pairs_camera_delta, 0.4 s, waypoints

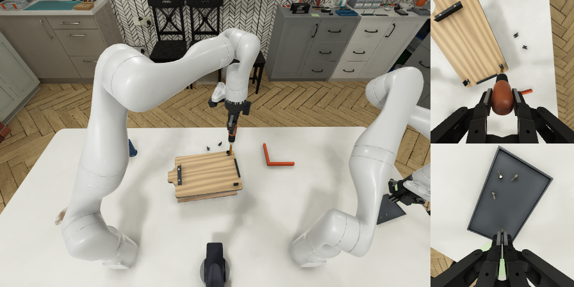R 753 227 817, 0 64 77, -68 -57 47, 2. L 70 -68 763, 1 63 78, 28 -75 60, 34. Camera 1581, 0 -63 -77

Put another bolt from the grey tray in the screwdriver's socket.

R: position x=+0 y=+0 z=-1 grip=-2 | L: position x=+0 y=+0 z=+3 rotation rx=+0.0 ry=+0.0 rz=-0.1 grip=-34
